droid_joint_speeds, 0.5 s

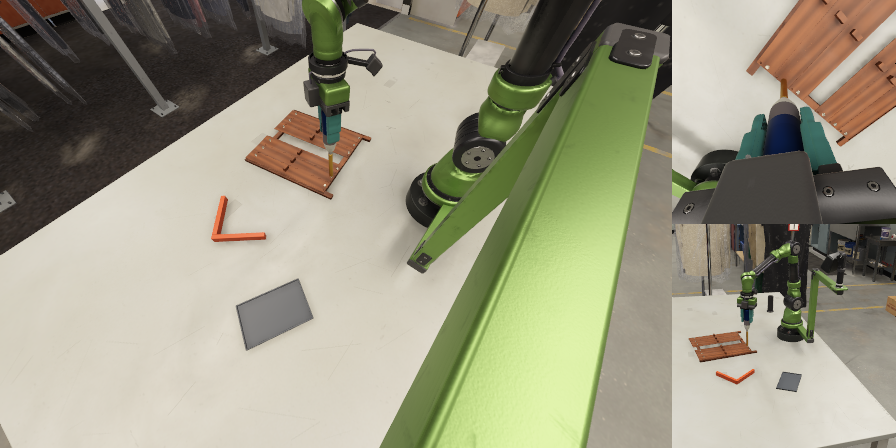R joints -16 0 3 121 -18 69 -60, 291 105 173, 0 2 -100, 86 -50 -1, 34. Camera 19 448 528, 28 -38 -88, -80 -59 0

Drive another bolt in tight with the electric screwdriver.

[0.00, 0.02, 0.00, 0.03, 0.02, -0.06, 0.02, 0.99]
